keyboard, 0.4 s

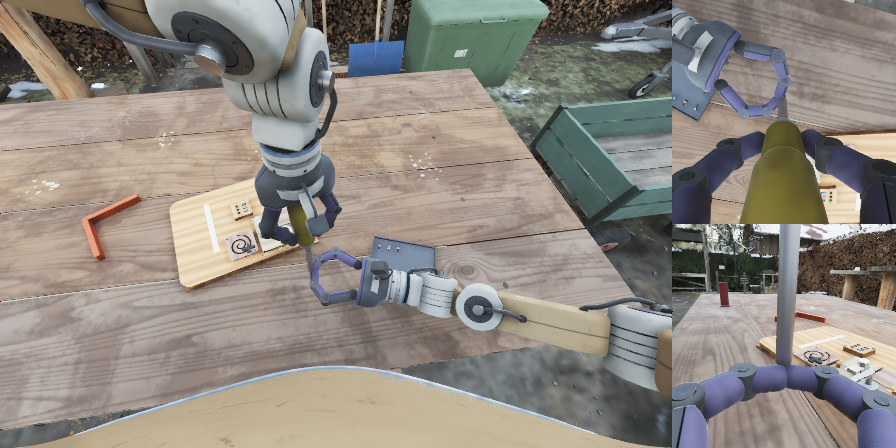R -51 497 216, -98 0 19, 19 0 98, 0, tips 0 -5 129, 0 5 131. L -46 358 214, -1 100 -3, -92 -2 -40, 22, tips 0 19 145, 0 -19 146. Base. Head 0 57. Camera 597, 0 84 54, 100 0 0

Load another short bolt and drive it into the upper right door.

L> r2 x15
